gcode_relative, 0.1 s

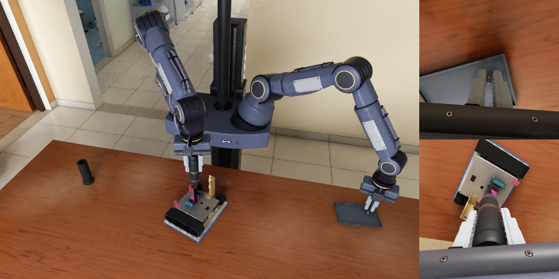R 470 12 233, 0 0 -100, 26 -97 0, 32. L 316 629 26, 0 0 -100, 26 96 0, 9. Base. Camera 1143 244 915, -76 -20 -62, -24 97 -1

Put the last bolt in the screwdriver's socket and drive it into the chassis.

T1 G91 G1 X0.0 Y0.0 Z0.0 A0.0 B0.0 C0.0 S0.0
T2 G91 G1 X0.0 Y0.0 Z0.0 A0.0 B0.0 C0.0 S9.5
